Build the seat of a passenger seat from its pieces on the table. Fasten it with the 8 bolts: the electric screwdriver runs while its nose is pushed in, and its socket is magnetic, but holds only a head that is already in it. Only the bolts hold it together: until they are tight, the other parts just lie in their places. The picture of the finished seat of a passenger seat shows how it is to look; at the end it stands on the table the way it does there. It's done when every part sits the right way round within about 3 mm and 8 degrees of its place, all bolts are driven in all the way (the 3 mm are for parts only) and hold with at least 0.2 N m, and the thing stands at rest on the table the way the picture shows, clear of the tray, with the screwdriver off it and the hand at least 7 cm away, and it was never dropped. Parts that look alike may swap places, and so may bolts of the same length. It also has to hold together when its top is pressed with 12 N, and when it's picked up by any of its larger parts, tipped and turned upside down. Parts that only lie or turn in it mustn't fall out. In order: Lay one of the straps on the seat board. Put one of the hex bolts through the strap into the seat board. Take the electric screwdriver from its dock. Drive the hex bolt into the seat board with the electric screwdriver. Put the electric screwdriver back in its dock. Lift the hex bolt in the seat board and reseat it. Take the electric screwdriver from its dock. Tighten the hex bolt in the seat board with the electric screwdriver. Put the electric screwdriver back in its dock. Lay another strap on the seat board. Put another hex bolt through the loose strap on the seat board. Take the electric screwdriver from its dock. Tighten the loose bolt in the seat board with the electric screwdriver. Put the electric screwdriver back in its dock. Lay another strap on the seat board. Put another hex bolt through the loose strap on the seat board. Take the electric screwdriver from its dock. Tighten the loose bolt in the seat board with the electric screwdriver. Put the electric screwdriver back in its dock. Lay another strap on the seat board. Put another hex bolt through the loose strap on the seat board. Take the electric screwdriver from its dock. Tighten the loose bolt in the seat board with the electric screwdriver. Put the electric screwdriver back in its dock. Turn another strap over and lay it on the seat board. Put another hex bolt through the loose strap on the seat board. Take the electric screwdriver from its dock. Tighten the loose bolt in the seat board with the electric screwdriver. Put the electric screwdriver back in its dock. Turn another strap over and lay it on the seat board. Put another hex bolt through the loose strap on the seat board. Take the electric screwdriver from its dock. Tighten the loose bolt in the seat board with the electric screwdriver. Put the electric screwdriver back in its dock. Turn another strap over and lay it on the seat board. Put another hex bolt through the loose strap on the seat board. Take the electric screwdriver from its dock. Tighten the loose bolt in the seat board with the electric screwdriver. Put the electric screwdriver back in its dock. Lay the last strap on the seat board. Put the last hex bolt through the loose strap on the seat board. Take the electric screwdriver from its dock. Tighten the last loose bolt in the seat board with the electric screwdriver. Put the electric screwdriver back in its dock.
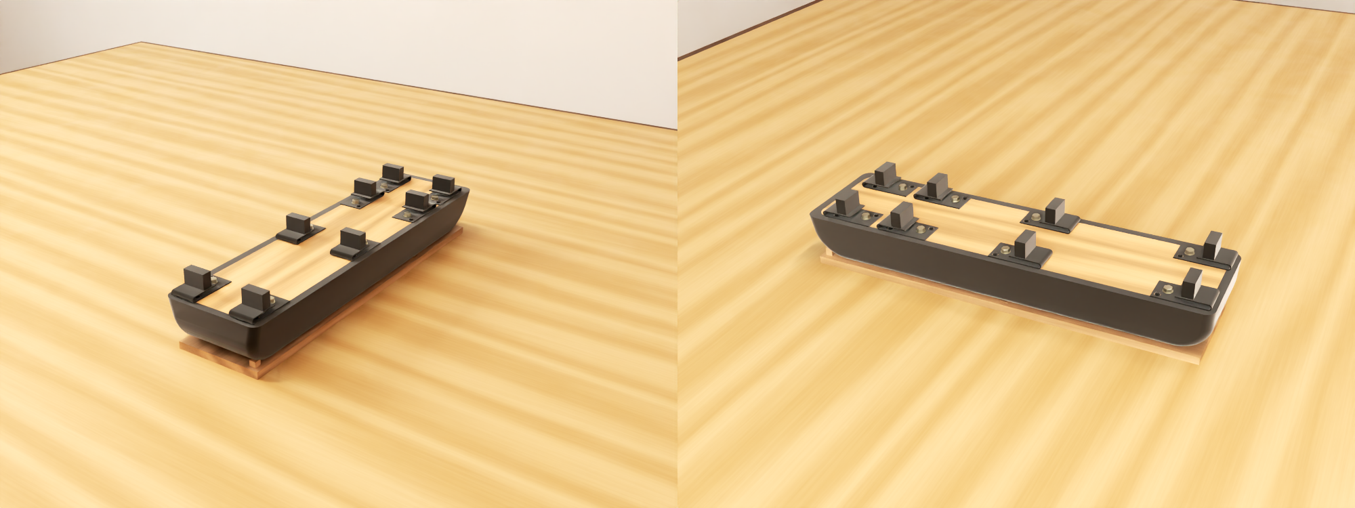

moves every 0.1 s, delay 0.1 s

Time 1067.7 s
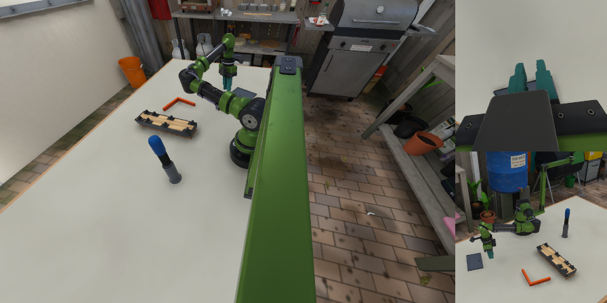C551 R502617462497599490434506575018e463576403

R526505513505529496500
R522504511504525497500
R517504509503519499500
R513505507503514499500
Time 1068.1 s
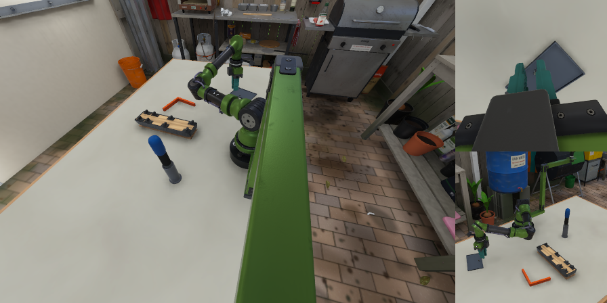C551 R515620468500600498476502597018e471588411

R507507504502508499500
R502506501
R500504499
hold
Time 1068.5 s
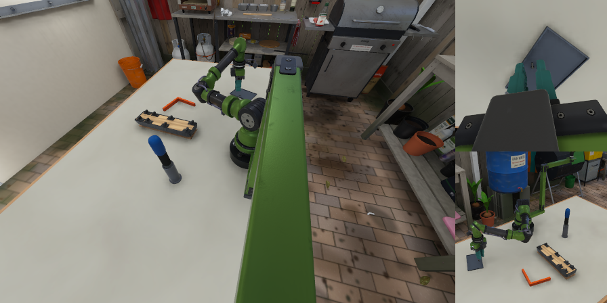C551 R517622469501600500486500599018e473592412

R500500500
hold
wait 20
R500498500
R500495500
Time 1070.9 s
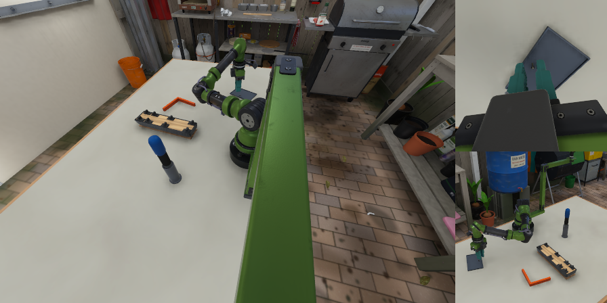C551 R517622469501600500486500599018e472592412

R500489500
R500482500
R500479501
R500479501
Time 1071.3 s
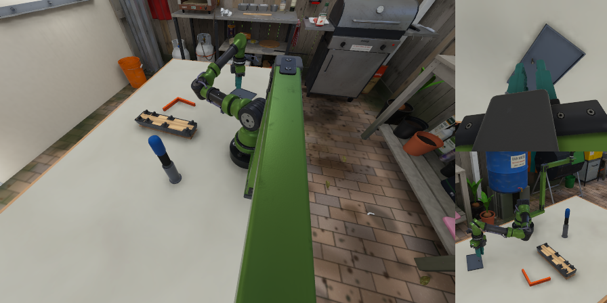C551 R517616469500600500486500599018e472588412

R500483500
R499488500
R499494500
hold
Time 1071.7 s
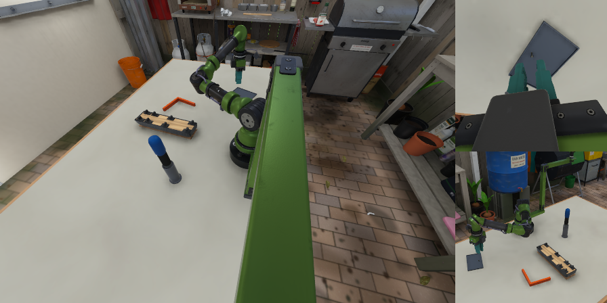C551 R517610469501600500486500599018e472581412

hold
R500500500
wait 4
Re498491498
Re496482496
Re496478495
